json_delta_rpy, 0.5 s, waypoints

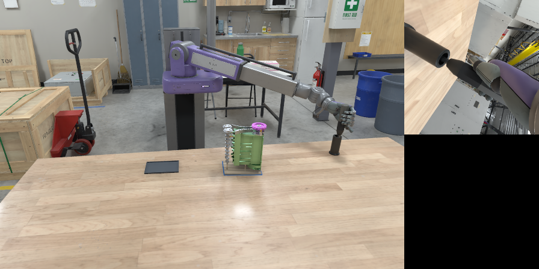R 629 676 165, 91 -30 -30, 29 95 -8, 0, tips 65 96 79, 21 43 88, 5 34 80, -11 31 76, -28 39 73. Base. Camera 1700 -74 659, -90 10 -42, 11 99 -1

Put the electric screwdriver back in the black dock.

{"arm": {"position": {"x": 0.0, "y": 0.0, "z": -4.0}, "rotation": {"roll": 0.1, "pitch": 0.4, "yaw": 0.0}, "thumb": {"thumb_x": -0.7, "thumb_y": -0.1, "thumb_z": 0.3}, "index": {"index_x": 0.1, "index_y": -1.4, "index_z": -4.2}, "middle": {"middle_x": 0.5, "middle_y": -0.6, "middle_z": -5.6}, "ring": {"ring_x": 0.0, "ring_y": -0.5, "ring_z": -4.7}, "little": {"little_x": 0.1, "little_y": -0.2, "little_z": -1.4}}, "base": {"forward": 0.3, "left": 0.4, "turn_left": 0.0}}
